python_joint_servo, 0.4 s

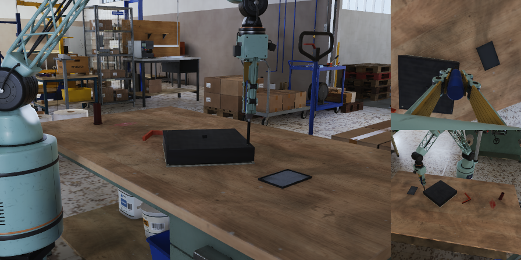R joints 77 34 93 0 53 -3, 205 -782 207, -1 0 -100, -96 -27 1, 31. Torso joints 5. Base. Camera -1141 -808 419, 96 15 -22, 16 -99 0
arm.servo_j([1.350, 0.587, 1.622, -0.004, 0.931, -0.053])
arm.gripper.move(0.031)
torso.move(0.005)
base.move(0.000, 0.000, 0.000)

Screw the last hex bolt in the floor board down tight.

arm.servo_j([1.353, 0.587, 1.630, 0.008, 0.916, -0.063])
arm.gripper.move(0.000)
